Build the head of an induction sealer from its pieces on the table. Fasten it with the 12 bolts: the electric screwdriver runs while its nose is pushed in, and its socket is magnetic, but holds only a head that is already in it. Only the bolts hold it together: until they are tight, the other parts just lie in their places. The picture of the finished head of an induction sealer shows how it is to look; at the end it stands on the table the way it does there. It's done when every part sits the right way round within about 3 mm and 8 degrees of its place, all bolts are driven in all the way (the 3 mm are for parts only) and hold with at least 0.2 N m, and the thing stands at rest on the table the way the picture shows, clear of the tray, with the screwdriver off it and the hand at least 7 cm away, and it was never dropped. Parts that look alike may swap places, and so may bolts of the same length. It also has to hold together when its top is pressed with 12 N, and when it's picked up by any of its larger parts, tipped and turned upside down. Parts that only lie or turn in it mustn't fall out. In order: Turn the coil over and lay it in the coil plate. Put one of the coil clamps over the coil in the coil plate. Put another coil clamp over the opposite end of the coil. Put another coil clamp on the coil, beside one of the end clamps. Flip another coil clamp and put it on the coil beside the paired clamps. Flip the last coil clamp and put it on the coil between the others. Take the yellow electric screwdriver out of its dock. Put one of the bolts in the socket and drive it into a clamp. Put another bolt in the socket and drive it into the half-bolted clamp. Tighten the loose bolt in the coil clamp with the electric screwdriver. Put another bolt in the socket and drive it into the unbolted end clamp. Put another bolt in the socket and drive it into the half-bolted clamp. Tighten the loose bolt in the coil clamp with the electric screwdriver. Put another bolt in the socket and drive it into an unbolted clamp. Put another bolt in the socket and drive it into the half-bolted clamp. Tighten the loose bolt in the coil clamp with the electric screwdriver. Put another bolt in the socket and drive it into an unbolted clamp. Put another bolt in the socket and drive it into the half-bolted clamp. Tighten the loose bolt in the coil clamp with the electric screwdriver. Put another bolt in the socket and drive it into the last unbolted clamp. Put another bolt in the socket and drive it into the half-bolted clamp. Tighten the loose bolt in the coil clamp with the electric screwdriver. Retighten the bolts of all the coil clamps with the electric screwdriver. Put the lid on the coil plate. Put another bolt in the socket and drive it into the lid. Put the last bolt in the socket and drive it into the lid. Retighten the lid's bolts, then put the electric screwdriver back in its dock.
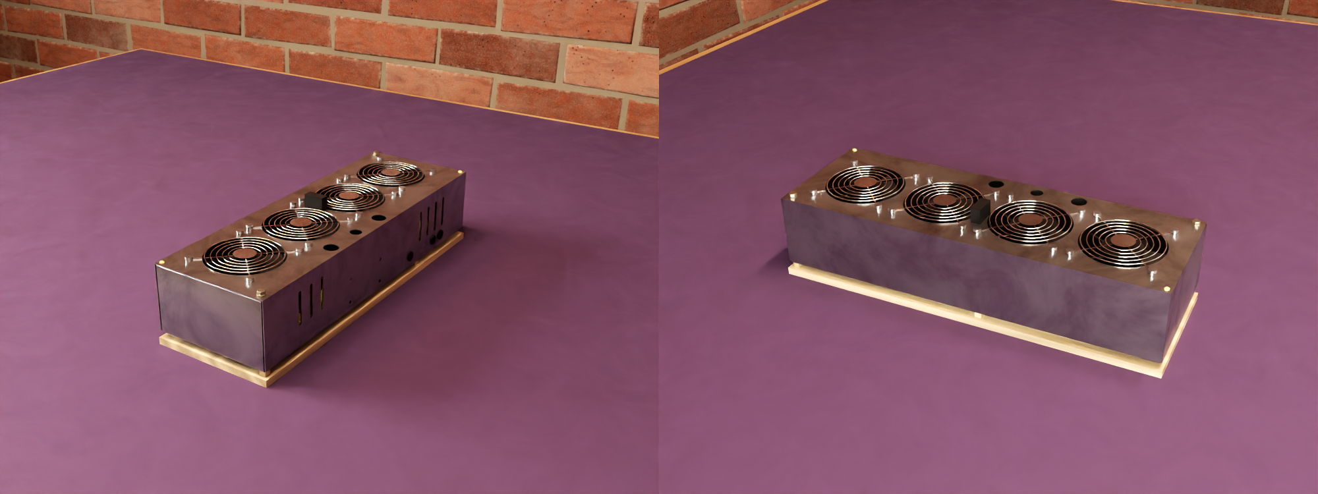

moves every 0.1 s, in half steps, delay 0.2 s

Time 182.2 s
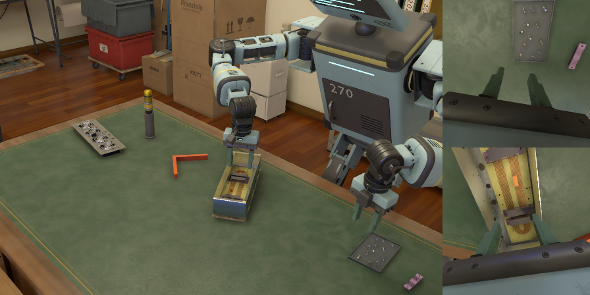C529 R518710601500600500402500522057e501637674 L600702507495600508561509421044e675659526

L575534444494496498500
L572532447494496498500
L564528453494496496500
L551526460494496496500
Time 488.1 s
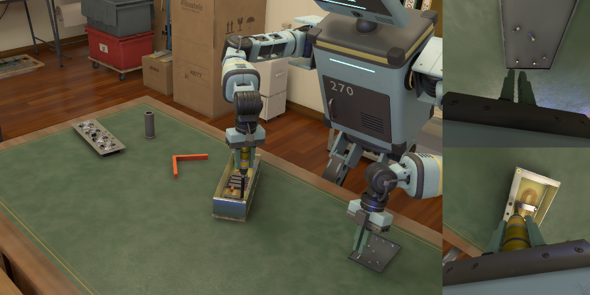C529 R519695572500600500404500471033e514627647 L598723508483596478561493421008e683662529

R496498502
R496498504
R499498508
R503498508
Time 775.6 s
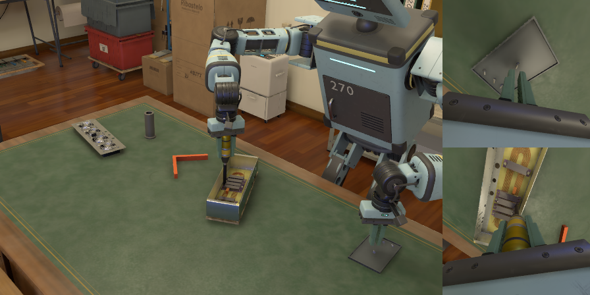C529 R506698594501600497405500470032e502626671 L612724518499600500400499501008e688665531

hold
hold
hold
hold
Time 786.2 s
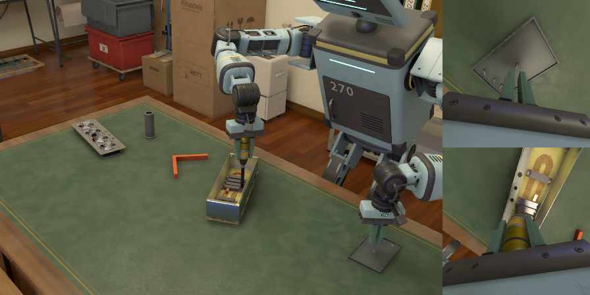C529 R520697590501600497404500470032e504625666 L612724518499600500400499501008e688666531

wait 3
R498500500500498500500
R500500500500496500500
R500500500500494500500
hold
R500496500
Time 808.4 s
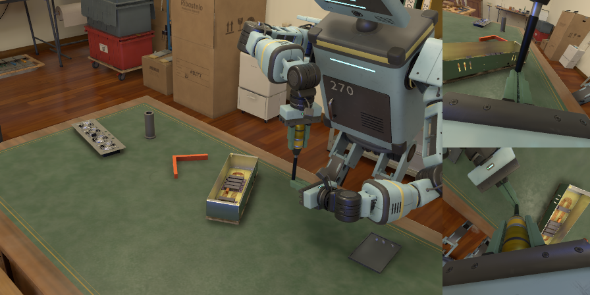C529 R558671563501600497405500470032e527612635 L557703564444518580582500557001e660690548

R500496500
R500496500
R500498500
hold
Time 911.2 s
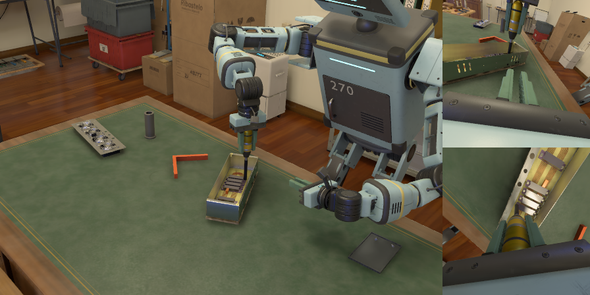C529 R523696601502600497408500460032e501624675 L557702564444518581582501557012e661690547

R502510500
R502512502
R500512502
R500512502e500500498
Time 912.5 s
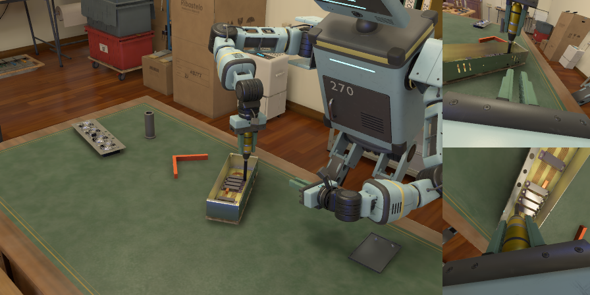C529 R523697601501600497408500460032e502624675 L557702564444518581582501557012e661690547

R500508500
R500514500
hold
hold
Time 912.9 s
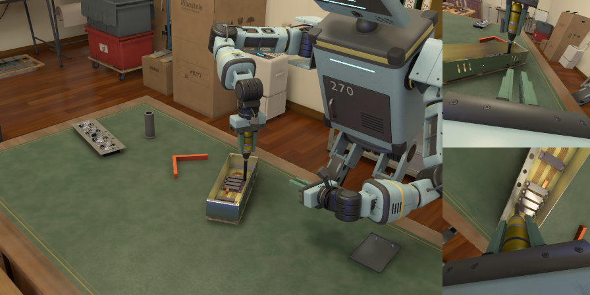C529 R523698601501600497408500460032e502624674 L557702564444518581582501557012e661690547

R500508502
hold
R500502502
R500496502
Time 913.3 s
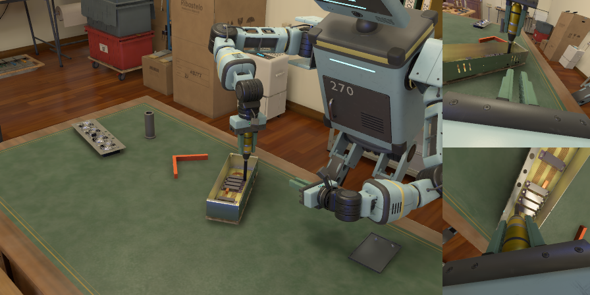C529 R523698601501600497408500460032e502624674 L557702564444518581582501557012e661690547

R500498500
R500500500
hold
hold
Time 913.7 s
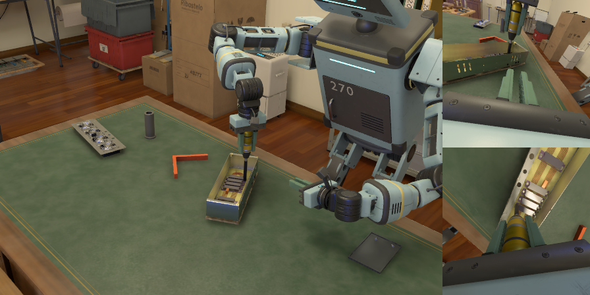C529 R523697601501600497408500460032e502624675 L557702564444518581582501557012e661690547

hold
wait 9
R500500502500498500500
R500500502500494500500
R500498500502494500500
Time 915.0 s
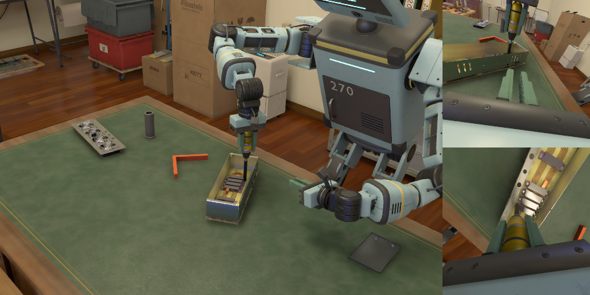C529 R523697601501600497408500460032e501624675 L557702564444518581582501557012e661690547

hold
R500494500
R500488502
R500486502
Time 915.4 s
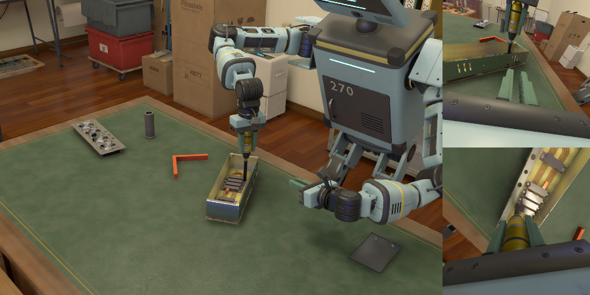C529 R523697601501600497410500457032e502624675 L557702564444518581582501557012e661690547

hold
hold
R500500500
hold
hold
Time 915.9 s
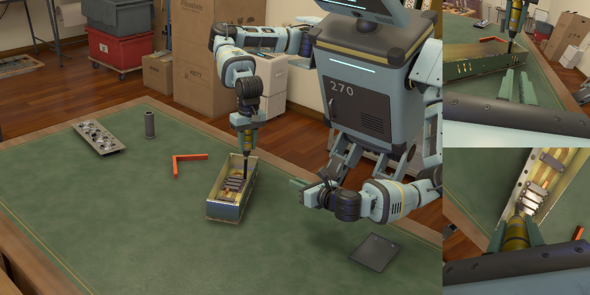C529 R523695601501600497410500457032e502623675 L557702564444518581582501557012e661690547

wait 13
R500496500
R500486500
R496472502
R473474508
R447484514
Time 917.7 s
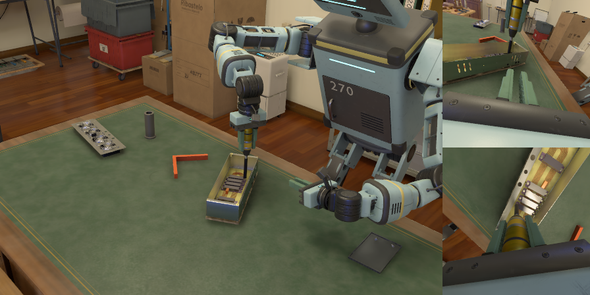C529 R523693601501600498410500457032e502622675 L557702564444518581582501557012e661690547

R430496517
R432504517e494502530
R457512513
R484516503
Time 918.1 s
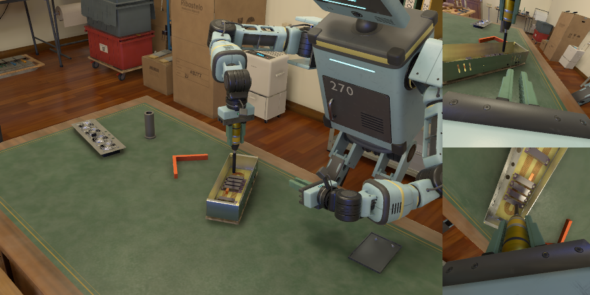C529 R510692605502600498409500457032e500622681 L557702564444518581582501557012e661690547

R498518498
R502516498
R500514500
R500510500
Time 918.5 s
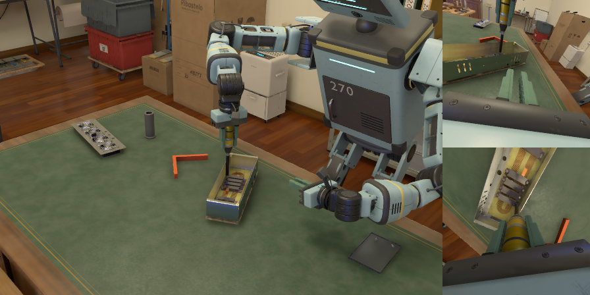C529 R508695605501600498410500457032e500624681 L557702564444518581582501557012e661690547

R502502500
R504502502
R504502500
R502502498
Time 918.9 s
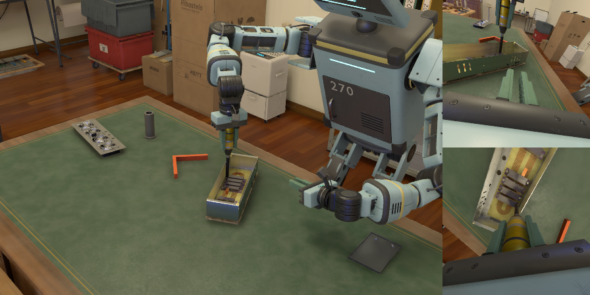C529 R508696605501600497410500457032e500625681 L557702564444518581582501557012e661690547

R500502496
R498504496
R498508498
R500510502
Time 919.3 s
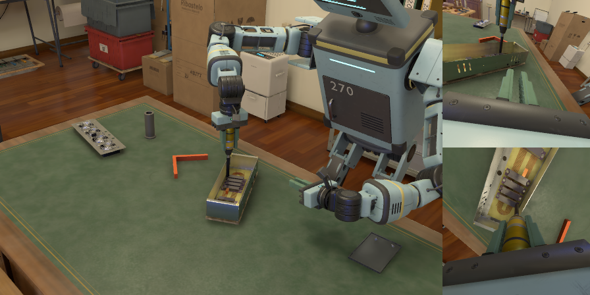C529 R508696605501600498409500457032e500625681 L557702564444518581582501557012e661690547

R500510502
R500512502
hold
hold
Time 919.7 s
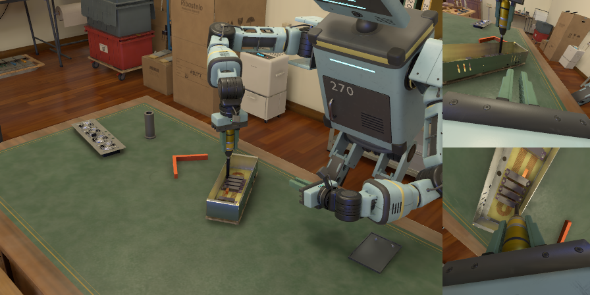C529 R509698605501600497410500457032e500626681 L557702564444518581582501557012e661690547

R500508502
hold
hold
hold
R500502502
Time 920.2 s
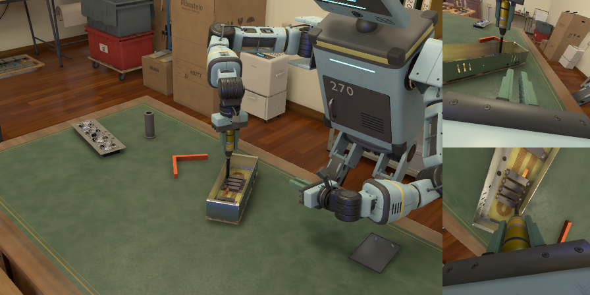C529 R509698605501600497410500457032e500626681 L557702564444518581582501557012e661690547

R500496502
hold
hold
R500508502
R500514502
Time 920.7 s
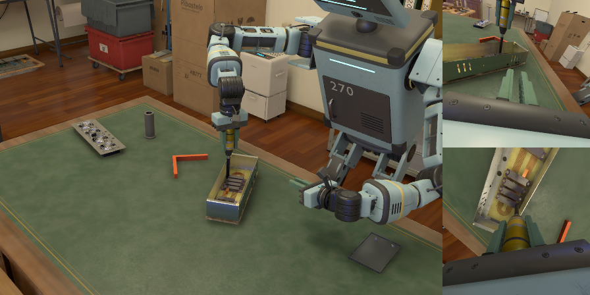C529 R509697605501600497410500457032e500625681 L557702564444518581582501557012e661690547

hold
R500510502
hold
R500508502
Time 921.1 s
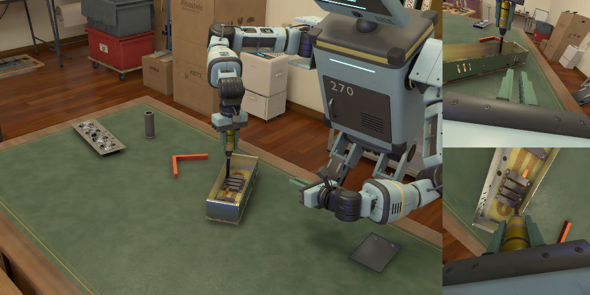C529 R509698605501600497410500456032e500626681 L557702564444518581582501557012e661690547

R500502502
R498496502
R498498502
hold
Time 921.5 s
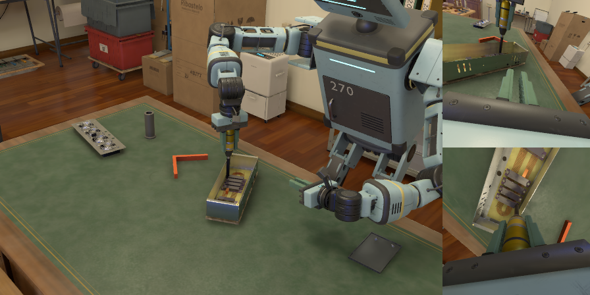C529 R509698605501600497410500457032e500626681 L557702564444518581582501557012e661690547

hold
hold
hold
hold
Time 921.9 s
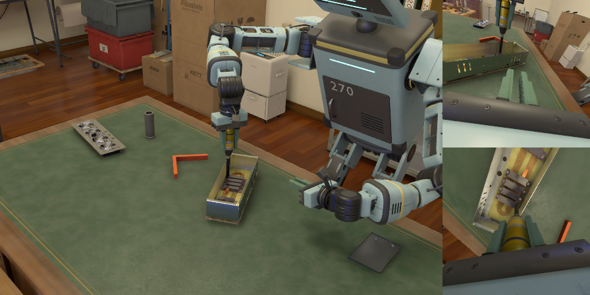C529 R508697605501600497410500457032e500625681 L557702564444518581582501557012e661690547

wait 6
R500500500500496500500
R500498500500492500500
hold
R500496500
R500492500
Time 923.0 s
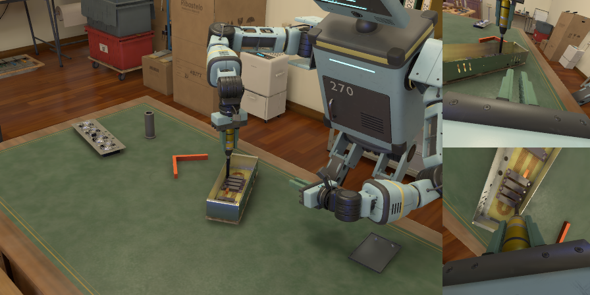C529 R508697605502600497411500454032e500625682 L557702564444518581582501557012e661690547

R500486500
hold
hold
hold
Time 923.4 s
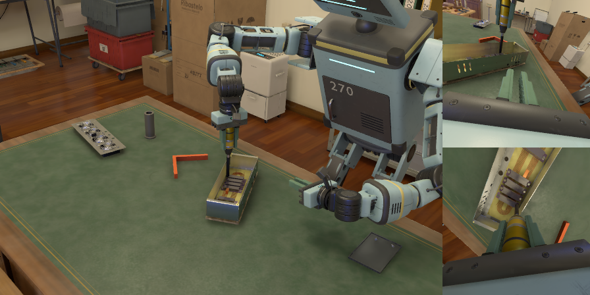C529 R508695605502600497411500454032e500625682 L557702564444518581582501557012e661690547

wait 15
R500488500
R500480498
R495482482e505486482
R491494463
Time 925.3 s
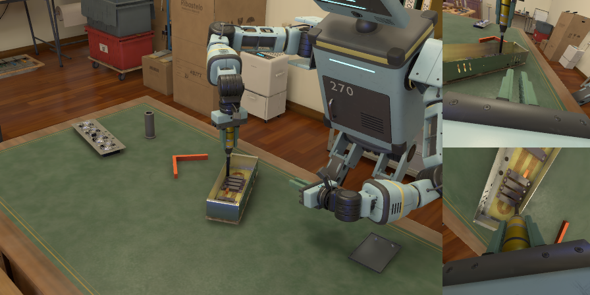C529 R508695605502600497411500454032e500625682 L557702564444518581582501557012e661690547

R492502469
R497512488
R498512500
R500514502
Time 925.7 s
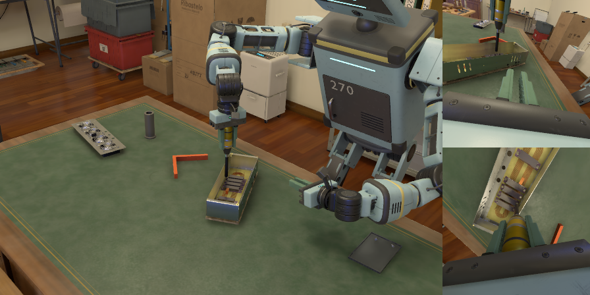C529 R507694600502600497411500454032e501624676 L557703564444518581582500557012e661690548

R502512502
R502508500
hold
R504502502
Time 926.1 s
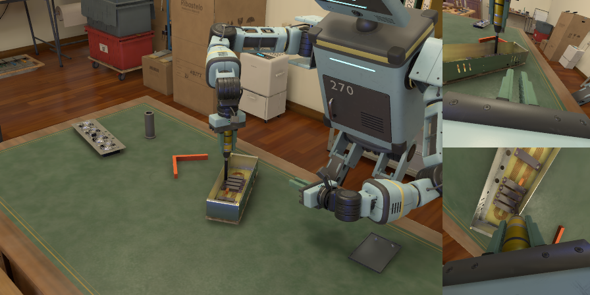C529 R507696600502600497411500454032e501625676 L557702564444518581582501557012e661690548

R504500502
R502500500
R500500496
R498502496
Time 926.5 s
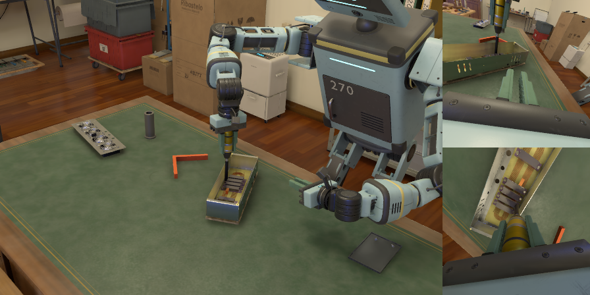C529 R507697600501600496411499454032e501625677 L557702564444518581582501557012e661690548

R498504498
R500510502
R500512502
R500514500500500500500
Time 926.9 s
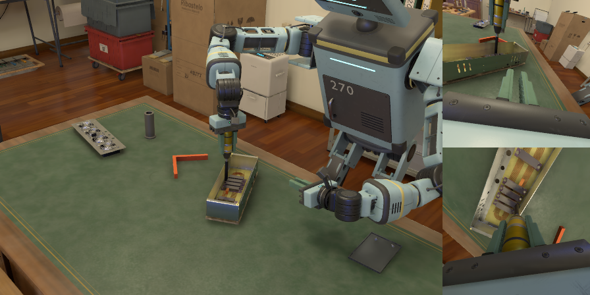C529 R507697599502600498411500454032e501625676 L557702564444518581582501557012e661690548

hold
hold
hold
hold
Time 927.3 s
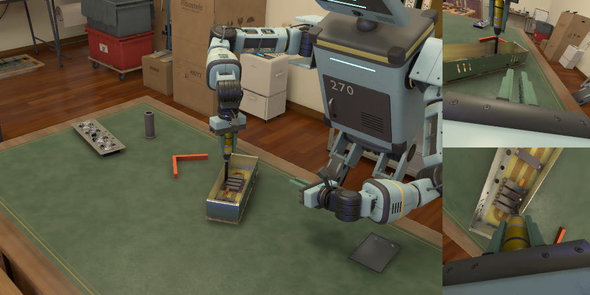C529 R507698599501600498412500453032e501626676 L557702564444518581582501557012e661690548

hold
hold
R500502502
R500496502
R500496502
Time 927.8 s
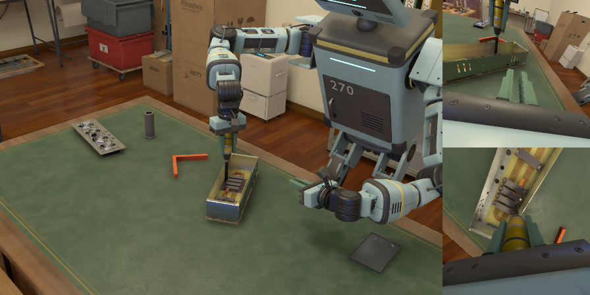C529 R507698599501600497411500454032e501626676 L557702564444518581582501557012e661690548

hold
R500506500
R500512500
R500512500
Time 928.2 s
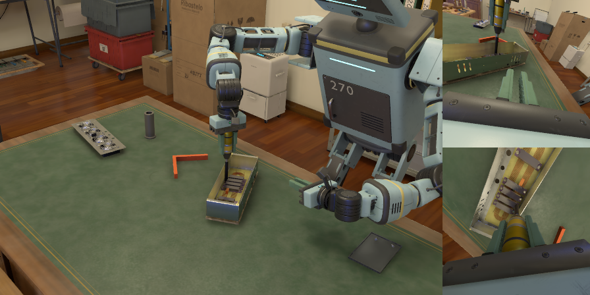C529 R507697600502600497411500454032e501626676 L557702564444518581582501557012e661690547

hold
hold
hold
R500502502
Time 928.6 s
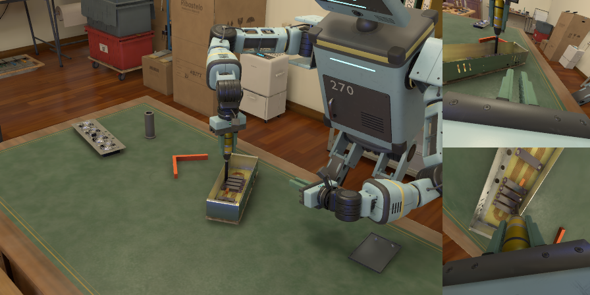C529 R507698599501600497411500454032e501626676 L557702564444518581582501557012e661690548

R500496502
R500496502
hold
hold
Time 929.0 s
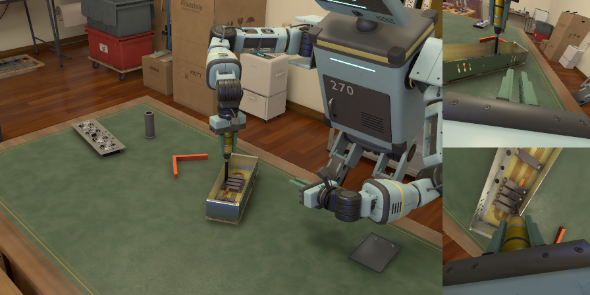C529 R507697600501600497411500454032e501626676 L557702564444518581582501557012e661690548

hold
hold
hold
hold
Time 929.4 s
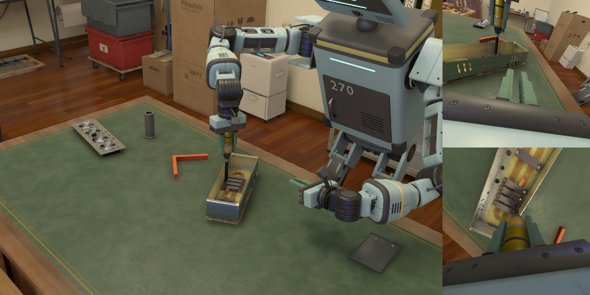C529 R507697600501600497411500454032e501626676 L557702564444518581582501557012e661690547

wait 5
R500498500502496500500
R500498500502492500500
hold
R500496500
R500490500
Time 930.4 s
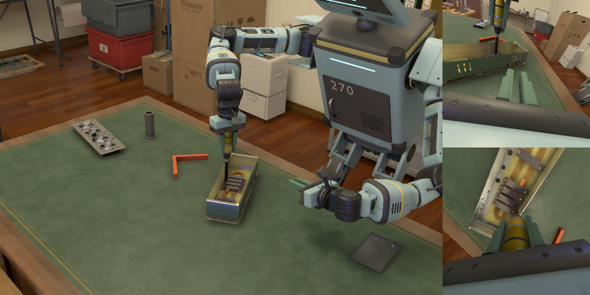C529 R507697599502600497413500451032e501626676 L557702564444518581582501557012e661690547

R500486500
hold
hold
hold
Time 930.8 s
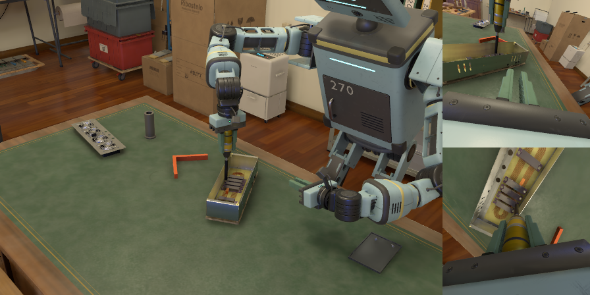C529 R507695600502600498413500451032e501625676 L557702564444518581582501557012e661690547

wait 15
R500496500
R500488500
R500480498
R495482482
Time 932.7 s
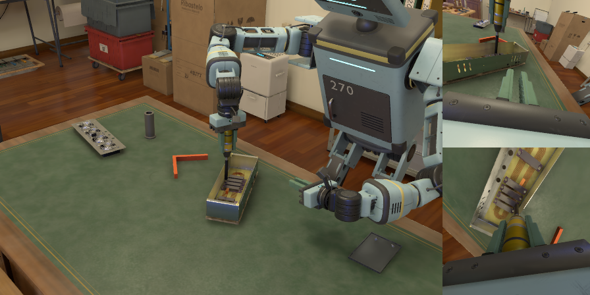C529 R507695599502600498413500451032e501625676 L557702564444518581582501557012e661690548

R489490463
R490502469
R495510488
R500514500
